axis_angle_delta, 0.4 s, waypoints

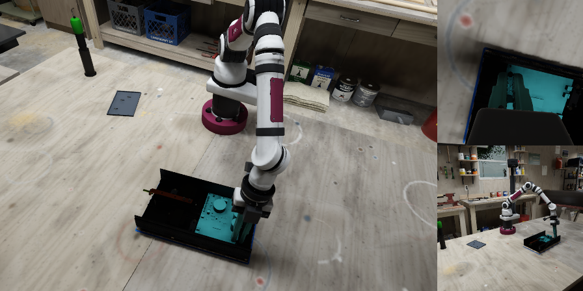R 451 198 820, 24 -5 -97, 27 -96 12, 6. Camera 760 214 1432, -67 -20 -72, -36 93 8

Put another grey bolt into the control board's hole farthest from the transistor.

position: 0.3 0.0 -1.0; gripper: 0.0
